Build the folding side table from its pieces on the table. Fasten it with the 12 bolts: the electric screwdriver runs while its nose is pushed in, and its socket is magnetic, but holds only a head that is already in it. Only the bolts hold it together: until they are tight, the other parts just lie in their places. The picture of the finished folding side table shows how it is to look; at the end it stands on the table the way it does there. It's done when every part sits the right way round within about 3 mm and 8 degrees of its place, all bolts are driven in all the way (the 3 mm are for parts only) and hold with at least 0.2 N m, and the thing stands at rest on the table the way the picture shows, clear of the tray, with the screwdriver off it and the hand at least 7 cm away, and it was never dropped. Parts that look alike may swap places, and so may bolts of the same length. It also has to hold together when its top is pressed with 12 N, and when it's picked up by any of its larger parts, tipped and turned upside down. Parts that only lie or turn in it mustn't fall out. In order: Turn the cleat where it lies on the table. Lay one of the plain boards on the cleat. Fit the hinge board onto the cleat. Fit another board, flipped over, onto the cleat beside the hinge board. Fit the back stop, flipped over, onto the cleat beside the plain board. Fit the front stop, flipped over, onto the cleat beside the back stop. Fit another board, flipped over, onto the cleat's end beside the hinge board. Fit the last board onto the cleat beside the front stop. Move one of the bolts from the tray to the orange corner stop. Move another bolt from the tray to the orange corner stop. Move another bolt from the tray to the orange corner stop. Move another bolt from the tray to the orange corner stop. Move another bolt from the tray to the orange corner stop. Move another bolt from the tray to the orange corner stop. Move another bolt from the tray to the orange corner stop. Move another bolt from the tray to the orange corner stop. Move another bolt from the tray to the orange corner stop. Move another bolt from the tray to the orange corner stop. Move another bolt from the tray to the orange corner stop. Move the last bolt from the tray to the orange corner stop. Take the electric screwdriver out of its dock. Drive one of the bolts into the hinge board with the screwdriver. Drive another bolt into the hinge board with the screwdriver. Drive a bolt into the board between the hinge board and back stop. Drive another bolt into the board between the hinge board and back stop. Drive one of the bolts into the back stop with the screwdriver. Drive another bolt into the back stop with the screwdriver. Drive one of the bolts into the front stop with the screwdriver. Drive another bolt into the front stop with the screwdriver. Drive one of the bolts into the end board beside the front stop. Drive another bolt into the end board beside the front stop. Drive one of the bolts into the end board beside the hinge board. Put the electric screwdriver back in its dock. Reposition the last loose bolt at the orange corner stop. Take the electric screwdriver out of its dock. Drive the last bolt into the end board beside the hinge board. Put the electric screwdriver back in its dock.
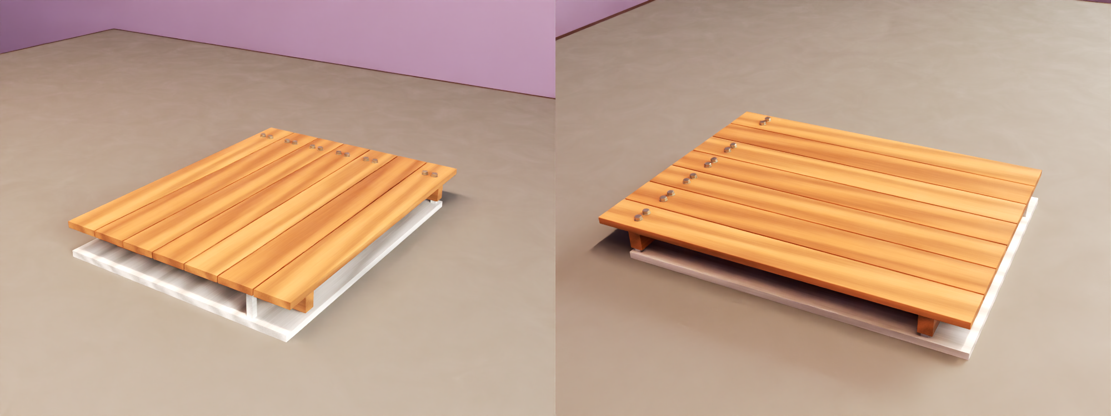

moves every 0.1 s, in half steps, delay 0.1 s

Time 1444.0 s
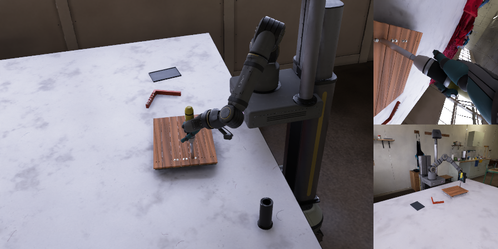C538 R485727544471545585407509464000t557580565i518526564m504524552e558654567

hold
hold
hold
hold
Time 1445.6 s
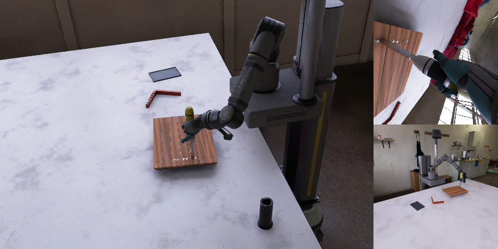C538 R485727544471545585407509464000t557579566i518526565m504524553e558654567

hold
Re474496506
hold
R498502502
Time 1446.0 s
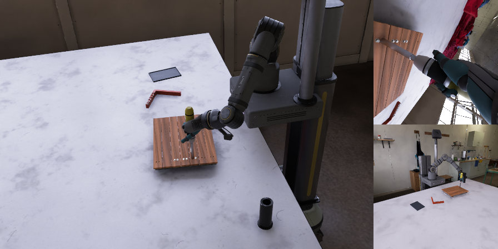C538 R486727544471545585407509464000t557579566i518526565m504524552e557654567

hold
R500504502502500500500
R500506500
hold
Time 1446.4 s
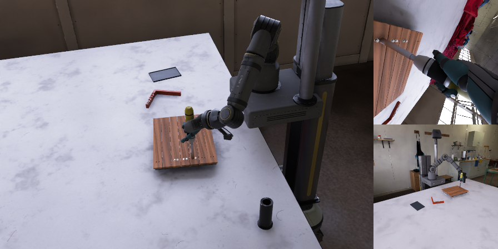C538 R485727544471545585407509464000t557580565i518526564m504524552e555653568

hold
R498504502
hold
hold
R498506502
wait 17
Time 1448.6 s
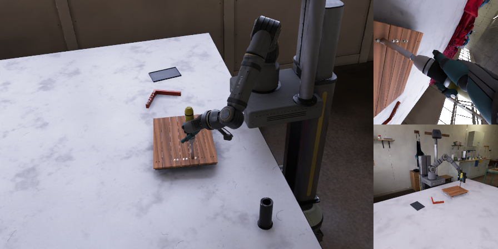C538 R485728544471545585407509464000t557580565i518526564m504524552e555653567

hold
R500504500
R500500500
R502494500502500502500
R516492497505500514500
R532494494506500528500
R545498491509500538500
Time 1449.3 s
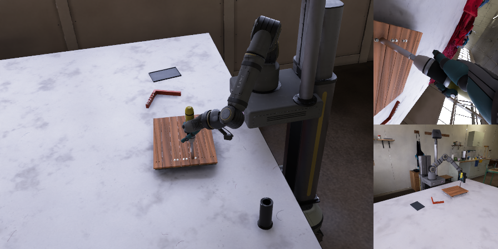C538 R486727544471544585407508464000t557580565i518526564m504524552e555653568

R551502488509500541500
R553504488511500543500
R553506488511502543500
R549510491509500541500
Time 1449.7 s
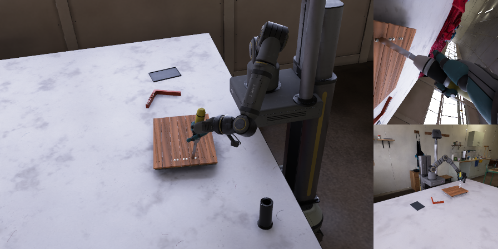C538 R493726542463533587407491464000t557580565i518526564m504524552e562658564

R542510493509500538500
R532508496506500528500
R522500497503500518500
R512492499
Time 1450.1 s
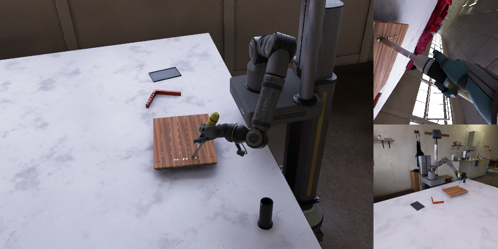C538 R500727541458520588411473463000t557580565i518526564m504524552e567665559

R508482499
R506474500
R506468500500500500500
R506474500
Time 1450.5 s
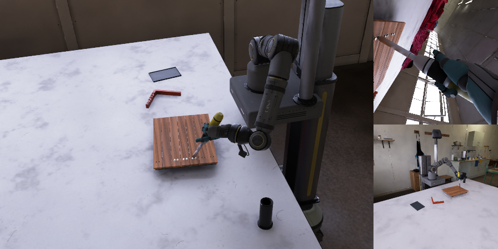C538 R502725540457518588412470463000t557580565i518526564m504524553e569665560

hold
hold
hold
R498498502
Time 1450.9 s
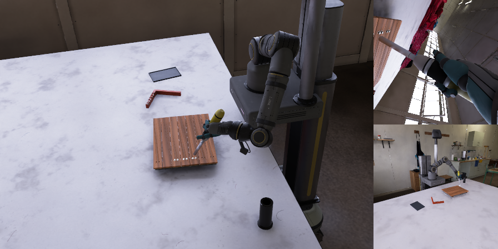C538 R502722540457517589412470463000t557580565i518526564m504524553e569664560

hold
R498498502
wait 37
R501498508
R501496520
R505496542
R507498570
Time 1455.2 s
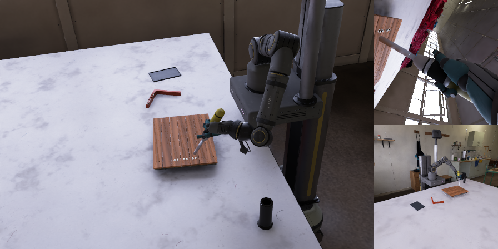C538 R503722542457517589412470463000t557580565i518526564m504524553e570662561

R509500580
R507500576
R506500554500502500500
hold
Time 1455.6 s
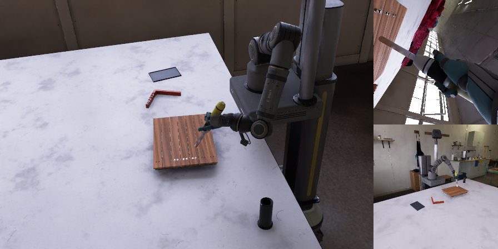C538 R504722552457517588412470463000t557580565i518526564m504524553e571658564

R501500514
hold
hold
hold
hold
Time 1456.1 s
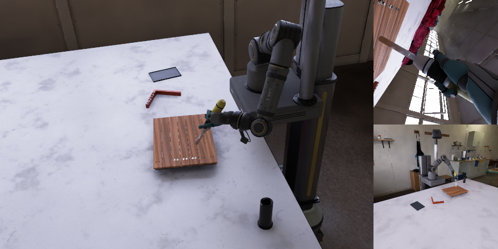C538 R504722555457517589412470463000t557580565i518526564m504524553e571657565

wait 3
B499503500
B497513500
B494528500
B492542500
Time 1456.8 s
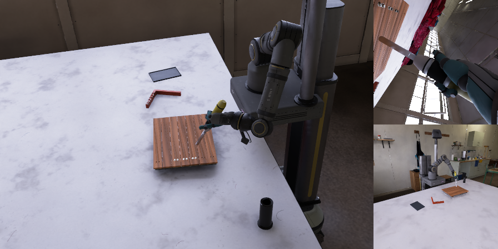C538 R505722553457517589412470463000t557580565i518526564m504524553e572657563

B489553500
B488560500
B487564500
B487563500
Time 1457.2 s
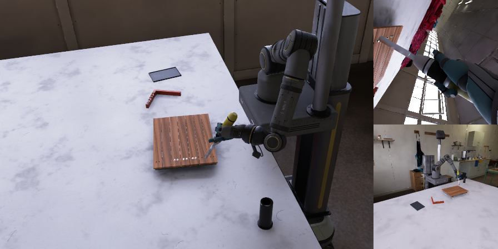C538 R515722528457517589412470463000t557580565i518526564m504524553e582657539

B488558500
B490549500
B492536499
B495521499
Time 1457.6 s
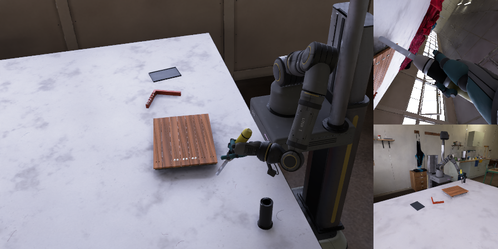C538 R522722510457517589412470463000t557580565i518526564m504524553e588657523

hold
hold
hold
hold
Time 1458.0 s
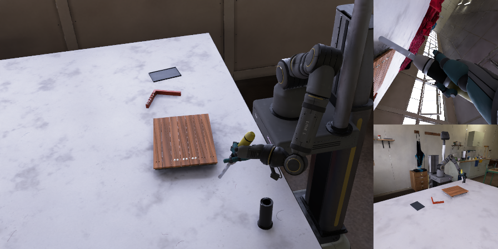C538 R523722508458517589412470464000t557580565i518526564m504524553e590656518

hold
hold
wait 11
R496498506498502498500
R493496517494506498500
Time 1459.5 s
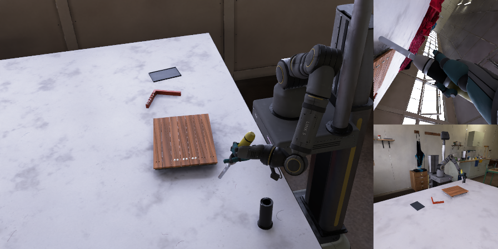C538 R523722508458517589412470463000t557580565i518526564m504524553e590657518

R484494535488512497500
R476492554480520493500
R467494572473526492500
R464498585469530492500
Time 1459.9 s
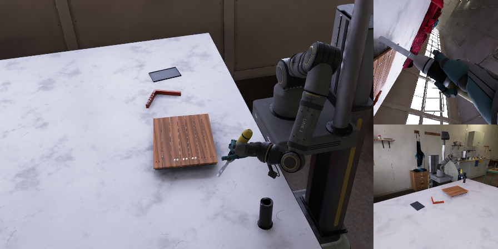C538 R522722513464523590409470471000t557580565i518526564m504524553e588653520

R460500591467534492500
R460500591466534494500
R460500591466536494500
R462502591466536498500
